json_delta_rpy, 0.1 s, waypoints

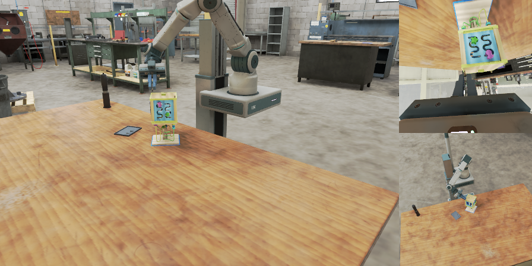R -61 -492 986, 63 -56 -54, 68 73 3, 6. Base. Camera 907 -1250 1231, -64 69 -35, 74 68 0

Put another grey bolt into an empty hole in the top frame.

{"arm": {"position": {"x": 1.4, "y": -1.5, "z": -4.0}, "rotation": {"roll": 1.2, "pitch": -0.6, "yaw": -0.8}, "grip": 0.05}, "base": {"forward": -0.6, "left": 0.0, "turn_left": 0.0}}
